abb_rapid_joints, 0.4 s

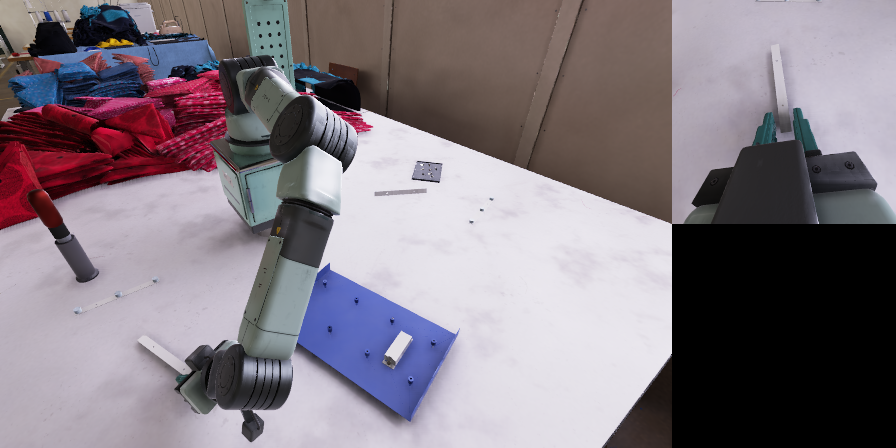R joints 4 87 -40 67 7 69 128, 367 -348 23, -70 -32 -64, -42 91 0, 27. Camera 772 -308 553, -69 44 -58, 56 83 -3
MoveAbsJ [4.2,86.8,-40.4,66.9,6.6,69.0,128.3], vmax, fine, tool0;
g_MoveTo 27.2;

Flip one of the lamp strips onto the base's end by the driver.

MoveAbsJ [4.4,87.3,-40.3,66.4,6.7,69.0,128.5], vmax, fine, tool0;
